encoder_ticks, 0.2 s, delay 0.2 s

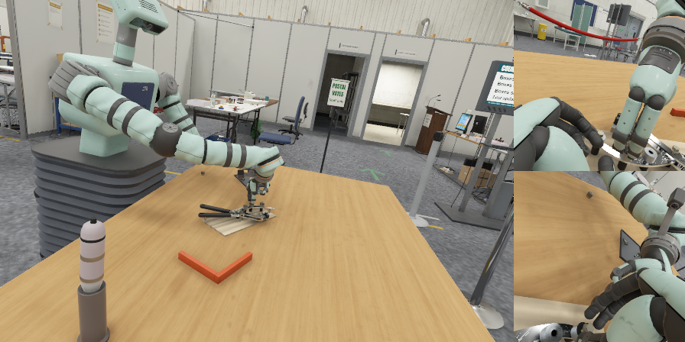R joints 76 20 -50 42 127 -96 -55, 581 -32 51, 0 1 -100, -35 94 1, 13, tips 13 27 104, 20 52 105, 6 52 105. L joints 38 12 -9 76 87 -67 30, 574 17 55, -22 -84 -50, -97 26 0, 5, tips 15 -27 90, 15 -52 92, 5 -36 62. Torso joints 205. Base. Camera 739 -944 449, -16 94 -30, 97 21 14
2914,2277,1478,2521,3490,956,1424,13,13,27,104,20,52,105,6,52,105,2483,2180,1945,2912,3039,1289,2394,5,15,-27,90,15,-52,92,5,-36,62,205,0,0,2048

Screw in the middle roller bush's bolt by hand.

2918,2273,1477,2512,3490,951,1427,4,13,31,104,20,47,105,6,47,105,2483,2180,1945,2912,3039,1289,2393,4,15,-27,90,15,-52,92,5,-37,62,205,0,0,2048
